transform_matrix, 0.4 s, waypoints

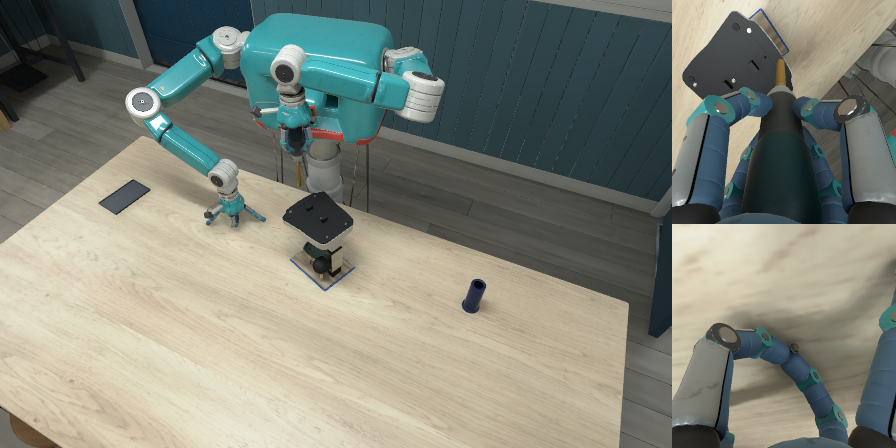R 358 -187 0, 0 0 -100, -93 -37 0, 0, tips 0 -4 111, 92 0 113, 0 6 111, -90 0 114. L 379 65 387, 0 0 -100, -34 -94 0, 22, tips 0 17 122, 20 0 123, 0 -18 122, -16 0 122. Base. Camera 1212 430 1079, -64 -21 -74, -29 96 -1
right matrix: 0.366 -0.931 -0.003 0.358 -0.931 -0.366 0.004 -0.187 -0.005 0.001 -1.000 0.000; gripper: 0.000; thumb: 0.000 -0.004 0.111; index: 0.092 0.000 0.113; middle: 0.000 0.006 0.111; ring: -0.090 0.000 0.114
left matrix: 0.940 -0.342 0.003 0.379 -0.342 -0.940 0.000 0.065 0.003 -0.001 -1.000 0.387; gripper: 0.022; thumb: 0.000 0.017 0.122; index: 0.020 0.000 0.123; middle: 0.000 -0.018 0.122; ring: -0.016 0.000 0.122
base: 0.000 0.000 0.000

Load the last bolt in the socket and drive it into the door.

right matrix: 0.366 -0.931 -0.003 0.357 -0.931 -0.366 0.001 -0.187 -0.002 0.002 -1.000 0.015; thumb: 0.000 0.005 0.103; index: 0.086 0.000 0.118; middle: 0.000 -0.009 0.099; ring: -0.085 0.000 0.117
left matrix: 0.940 -0.342 0.003 0.379 -0.342 -0.940 0.000 0.065 0.002 -0.001 -1.000 0.388; gripper: 0.008; thumb: 0.001 -0.006 0.107; index: -0.014 0.002 0.100; middle: 0.005 0.014 0.100; ring: 0.012 0.002 0.103
